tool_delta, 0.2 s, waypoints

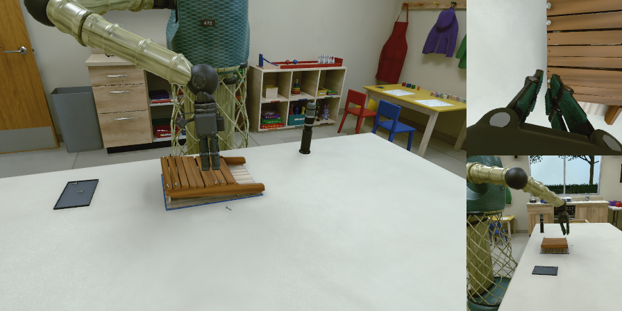R -58 385 721, 9 98 -18, 2 18 98, 16. Base. Camera 517, 1 45 89, 100 -2 0

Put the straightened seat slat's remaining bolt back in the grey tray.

R492493499497500468500 B500500500
